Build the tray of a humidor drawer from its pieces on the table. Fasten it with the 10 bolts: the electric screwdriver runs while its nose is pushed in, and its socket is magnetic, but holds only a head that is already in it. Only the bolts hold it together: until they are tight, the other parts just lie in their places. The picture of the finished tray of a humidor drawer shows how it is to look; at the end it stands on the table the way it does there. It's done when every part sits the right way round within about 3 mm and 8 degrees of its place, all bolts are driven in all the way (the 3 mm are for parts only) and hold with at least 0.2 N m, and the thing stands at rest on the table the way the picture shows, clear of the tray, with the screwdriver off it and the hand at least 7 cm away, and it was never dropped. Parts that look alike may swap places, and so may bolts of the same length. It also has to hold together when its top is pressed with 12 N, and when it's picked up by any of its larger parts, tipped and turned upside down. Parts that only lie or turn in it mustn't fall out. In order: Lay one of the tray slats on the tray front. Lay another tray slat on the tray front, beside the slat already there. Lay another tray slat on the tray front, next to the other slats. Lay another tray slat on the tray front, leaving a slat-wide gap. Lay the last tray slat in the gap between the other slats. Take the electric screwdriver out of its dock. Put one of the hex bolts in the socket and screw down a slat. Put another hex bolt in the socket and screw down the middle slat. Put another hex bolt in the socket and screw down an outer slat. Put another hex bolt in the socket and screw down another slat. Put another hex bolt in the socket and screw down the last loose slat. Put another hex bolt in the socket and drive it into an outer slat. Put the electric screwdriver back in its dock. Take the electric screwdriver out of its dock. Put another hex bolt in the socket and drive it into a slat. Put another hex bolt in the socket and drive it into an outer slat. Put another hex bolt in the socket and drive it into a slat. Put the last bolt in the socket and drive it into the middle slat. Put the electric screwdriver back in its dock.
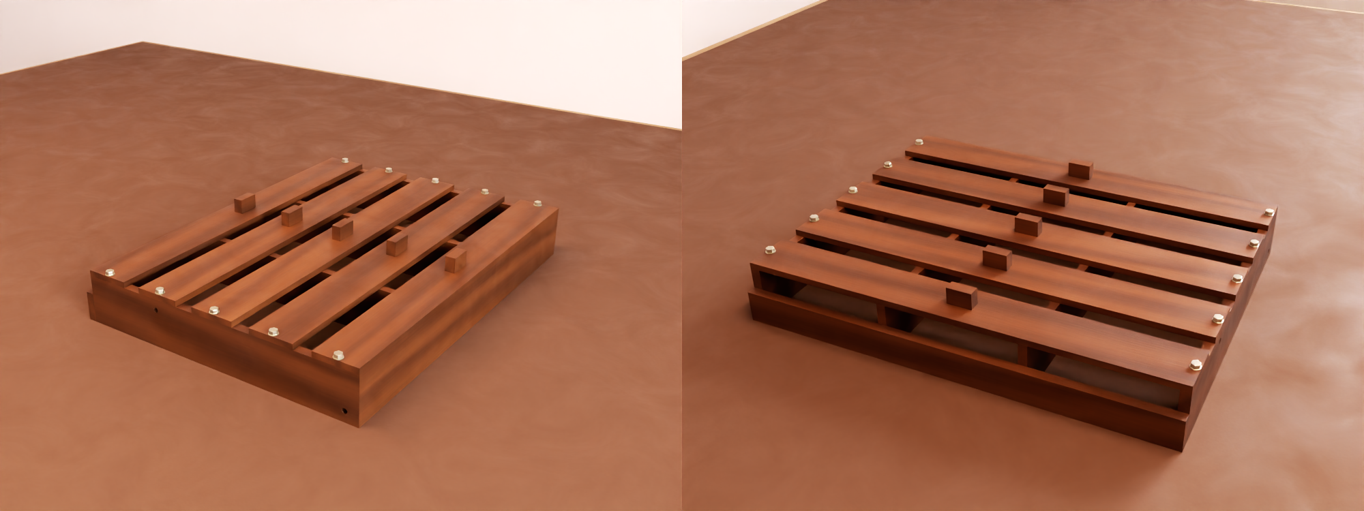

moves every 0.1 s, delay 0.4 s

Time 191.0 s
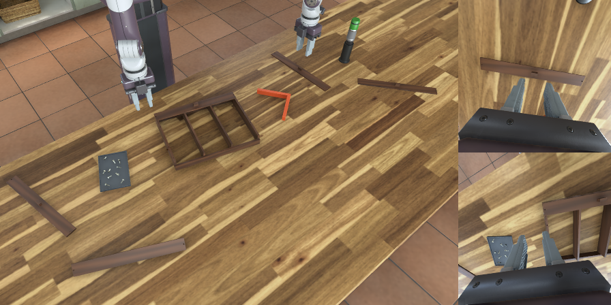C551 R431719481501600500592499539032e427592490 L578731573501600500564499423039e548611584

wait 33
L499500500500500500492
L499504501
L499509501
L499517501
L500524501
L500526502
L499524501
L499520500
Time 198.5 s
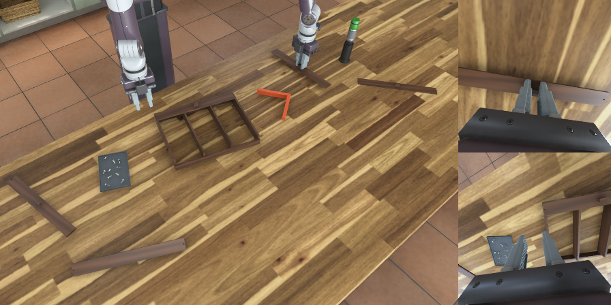C551 R431719481500600500592499539032e427592490 L578747573501600500564499423017e548628584

L471488479500490500500
L465494475500488500500
L462498473500487501500
L460499473500486501500
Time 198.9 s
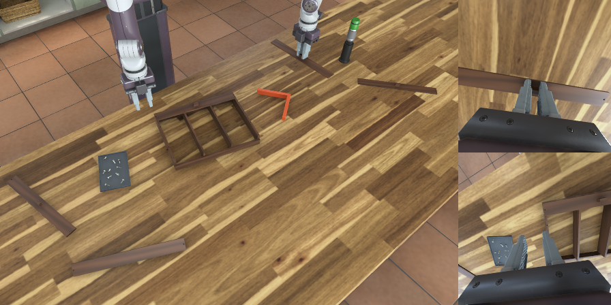C551 R431719481500600500592499539032e427592490 L576735571501600499566499425017e548614582

L461499473500486500500
L460499473500486500500
L460499472499486501500
L460500472499486501500
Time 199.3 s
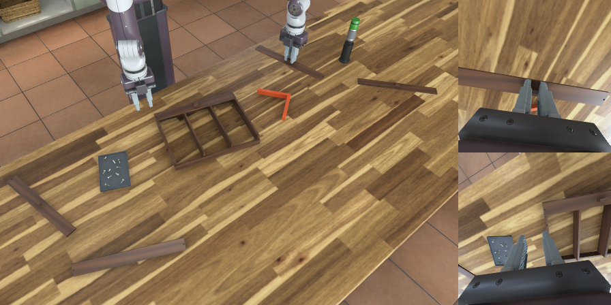C551 R431719481500600500592499539032e427592490 L563732560501600500578499437017e542608572

L460500472500486501500
L460500472500487500500
L459499472499486500500
L459498472499486501500
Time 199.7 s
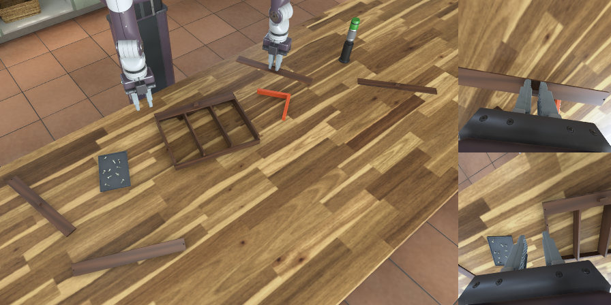C551 R431719481501600500592499539032e427592490 L544732546501600500591499458017e532607560

L461498472500486501500
L461500470500486500500
L460501470499486500500
L459500471499487501500
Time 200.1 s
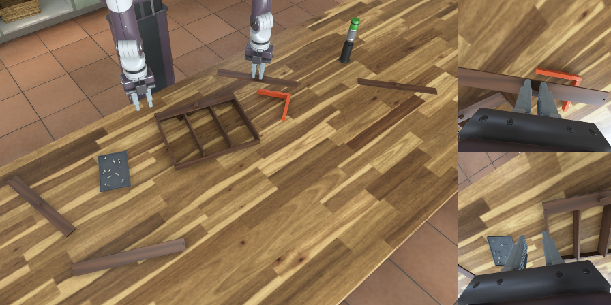C551 R431719481501600500592499539032e427592490 L527732534501600500597499478017e519606549

L459499471499487501500
L460498470499486501500
L461499471500486501500
L461499473500486500500
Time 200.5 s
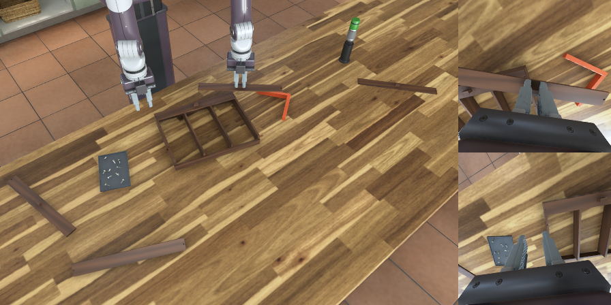C551 R431719481501600500592499539032e427592490 L510732521501600500600499498017e504607540

L462499475499486500500
L463499476499487501500
L467499479499489501500
L476499485499492501500
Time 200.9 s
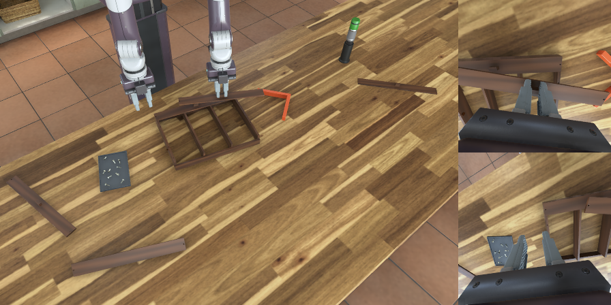C551 R431719481501600500592499539032e427592490 L493732508501600501598499519017e489610535

L486499490499495501500
L495499496
L499499500500500500500
hold
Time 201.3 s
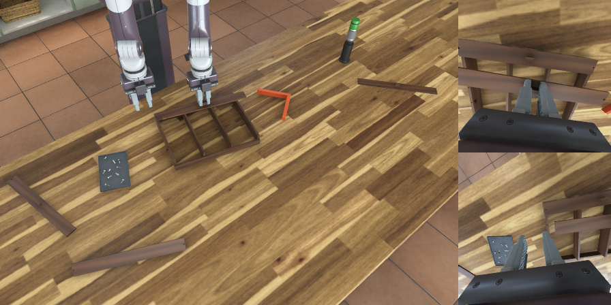C551 R431719481501600500592499539032e427592490 L478731498501600500593499536017e477613533

hold
hold
hold
hold
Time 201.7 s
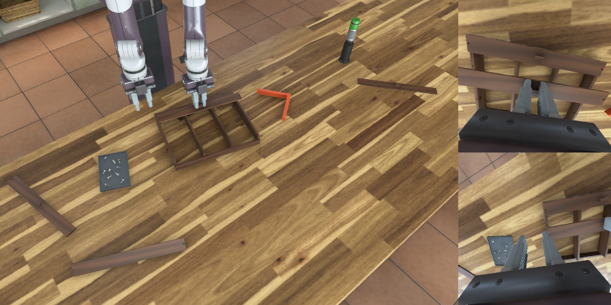C551 R431719481501600500592499539032e427592490 L476731496500600500592500539017e475615533

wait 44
L500500502
L500503502
L501507502
L501513503
L500517505500500500500
L500517506
L500513504
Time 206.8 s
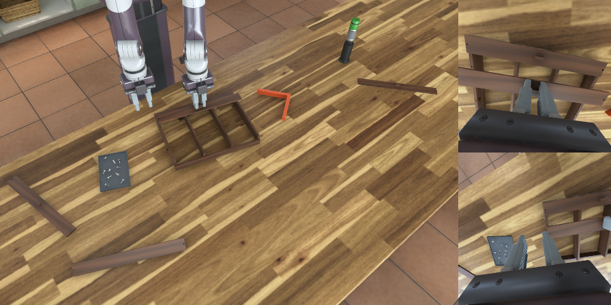C551 R431719481501600500592499539032e427592490 L476733496500600500592500539017e475616533

L501508503
L501505502
L500503501
L500502501
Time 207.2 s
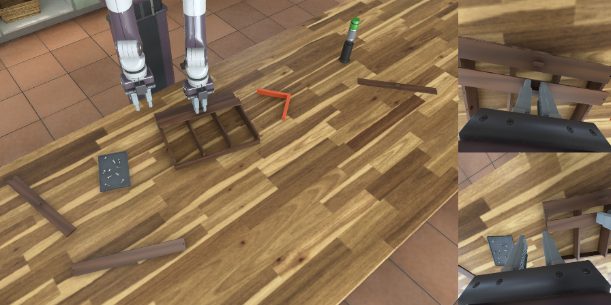C551 R431719481501600500592499539032e427592490 L476740497500600501592499539017e475622533

hold
L500501501500500500500
hold
hold
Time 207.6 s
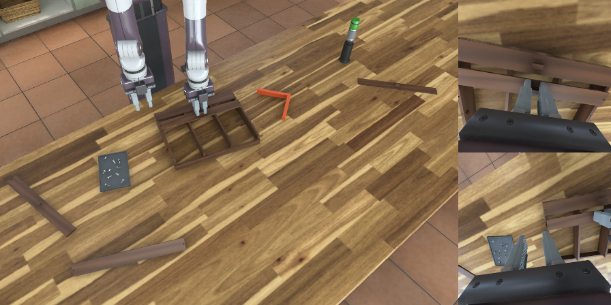C551 R431719481501600500592499539032e427592490 L476742498500600501592499539017e475625533

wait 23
L500499501
L499497501
L499498500
hold
L500501501
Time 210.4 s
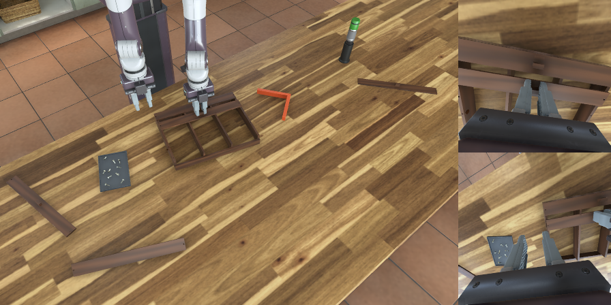C551 R431719481501600500592499539032e427592490 L476742497500600500592499539017e475625533

L500502502
hold
hold
hold
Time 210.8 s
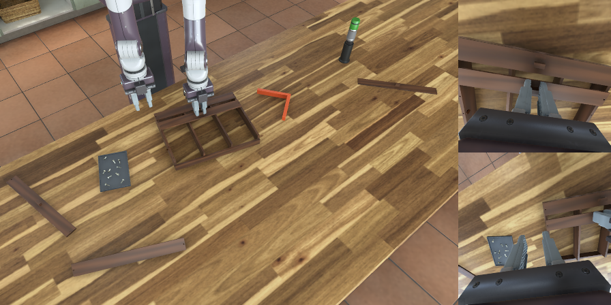C551 R431719481501600500592499539032e427592490 L476742497500600501592499539017e475625533

hold
hold
hold
hold
hold
hold
hold
hold
hold
L501501502
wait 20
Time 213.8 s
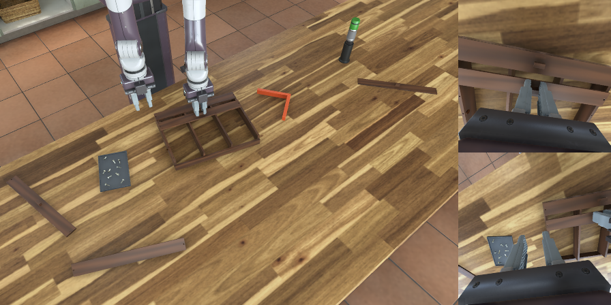C551 R431719481501600500592499539032e427592490 L476742497500600500592499539017e475625533

hold
hold
hold
hold
hold
hold
hold
hold
hold
hold
hold
hold
hold
hold
hold
hold
hold
hold
hold
hold
hold
hold
hold
hold
hold
hold
hold
hold
hold
hold
L500501502
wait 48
L500501502501500500514
hold
hold
hold
L500498502
L500495501
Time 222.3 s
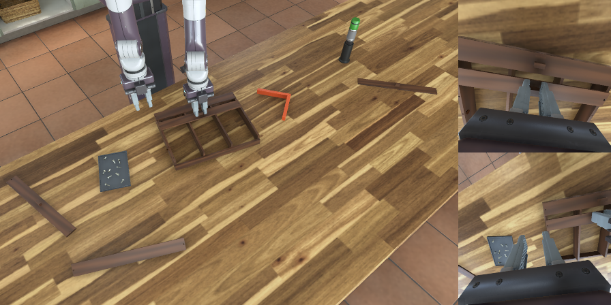C551 R431719481501600500592499539032e427592490 L476743497500600501592499539031e475626533

L500490501
L501482503
L504476504
L511475507500502500500
L519477510500503500508
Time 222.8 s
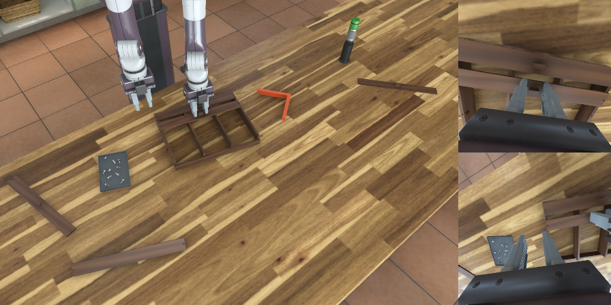C551 R431719481501600500592499539032e427592490 L476742497500600501592499539031e475625533

L530481515500504500500
L537485518500505500500
L540486521500506500500
L540486523500506500500
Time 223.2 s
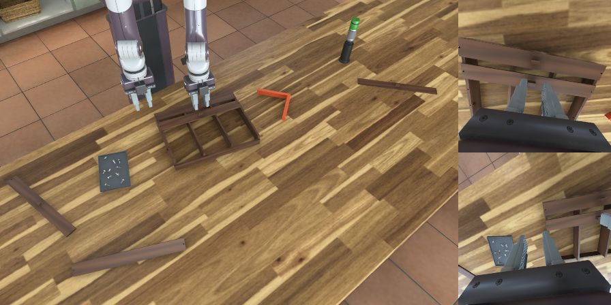C551 R431719481501600500592499539032e427592490 L478734499500600501593499538031e476616533

L540485524500506499500
L540485524501506499500
L541486524501506500500
L541487524500506500500
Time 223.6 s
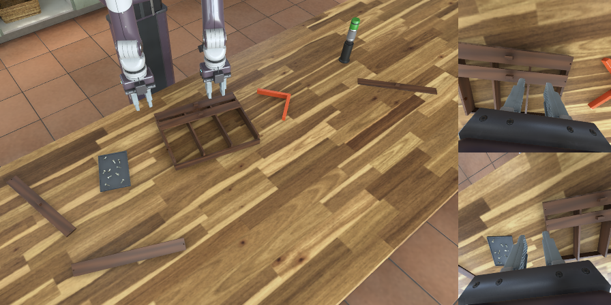C551 R431719481501600501592499539032e427592490 L492727506500600500595500531039e487606535

L541488524500506500500
L541488523501506499500
L542487524501506499500
L542485523500506500500
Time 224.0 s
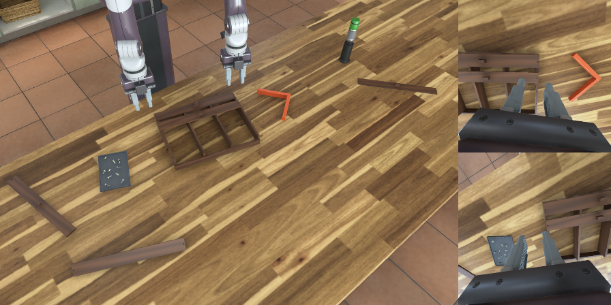C551 R431719481501600500592499539032e427592490 L509720516500600500598500522039e500599541

L541485523500506500500
L540486521500506499500
L540487522500506499500
L541487522500506499500
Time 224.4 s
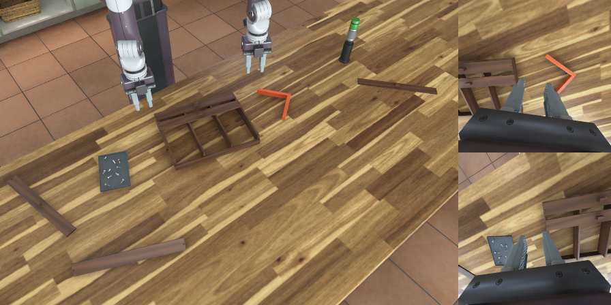C551 R431719481501600500592499539032e427592490 L527715526500600500599500513039e512593549

L541487522501506499500
L540488522501506500500
L541487523500506500500
L542486524500506499500
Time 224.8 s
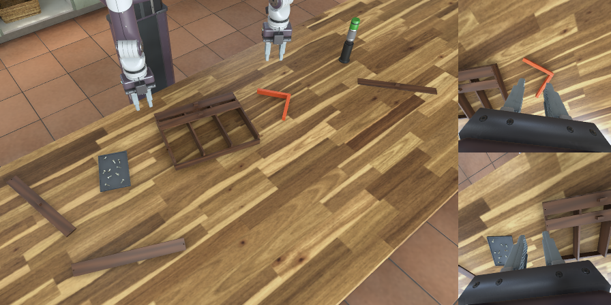C551 R431719481501600500592499539032e427592490 L542710534500600500600500505039e523590559

L542486524500506499500
L541485523500506499500
L538485521500506500500
L534487519501505500500
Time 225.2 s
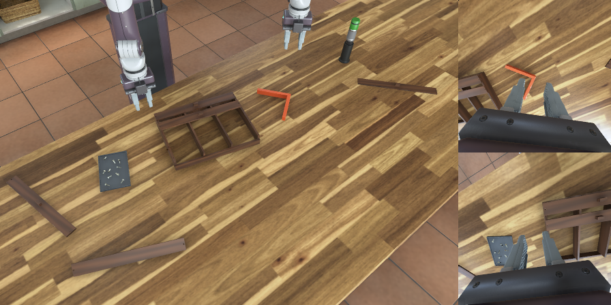C551 R431719481501600500592499539032e427592490 L562704545500600499600500494039e531588568

L524490514501504499500
L514493509500502499500
L506496504
hold
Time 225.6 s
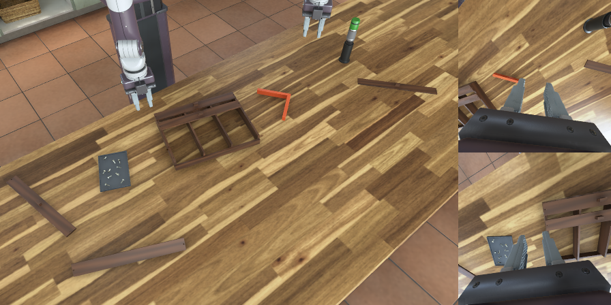C551 R431719481501600500592499539032e427592490 L579698555500600499599500485039e538589578

hold
hold
hold
hold
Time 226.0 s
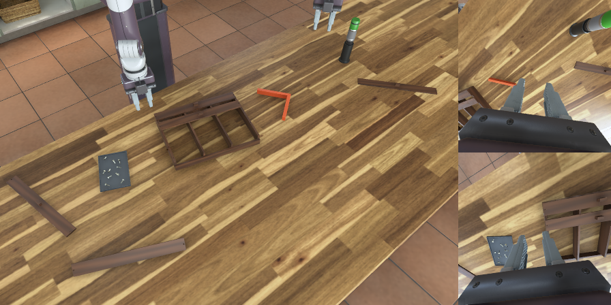C551 R431719481501600500592499539032e427592490 L587695559500600499598500481039e541590581

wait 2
B502502500
B507507500
L500499501 B514514500
B522522500
B529530500
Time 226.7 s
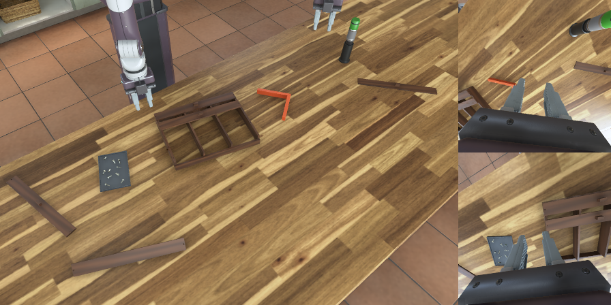C551 R431719481501600500592499539032e427592490 L587695559500600500598500482039e541590581

B535536500
B539540499
B543544499
B546547500
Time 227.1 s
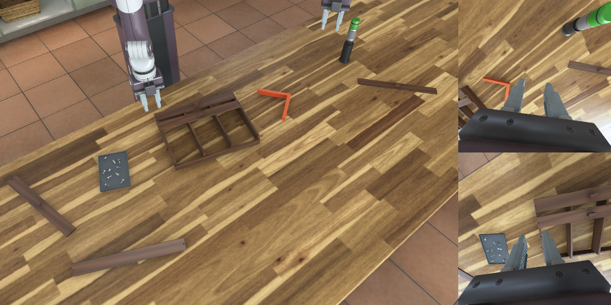C551 R441719480501600500592499539032e435593489 L596695558501600500598499482039e548590580

B547548500
B547548500
L499499501 B546547500
B542544500
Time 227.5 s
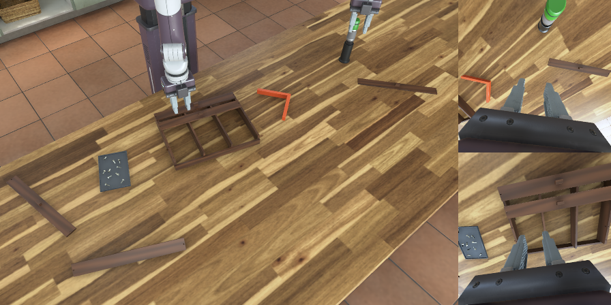C551 R466719477501600500592499539032e458592487 L622695555500600500598499482039e572590577

B538540499
B533534500
B528528500
B520521500
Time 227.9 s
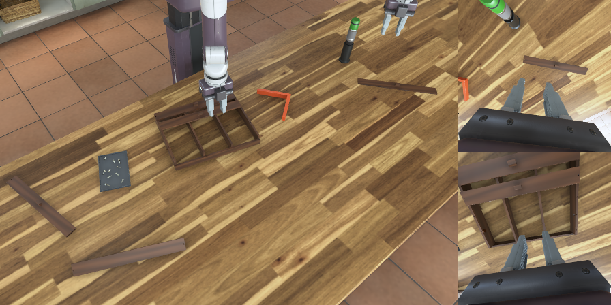C551 R495719474500600500592500539032e487592484 L651696552500600500598500482039e601590574

B513513500
hold
hold
hold
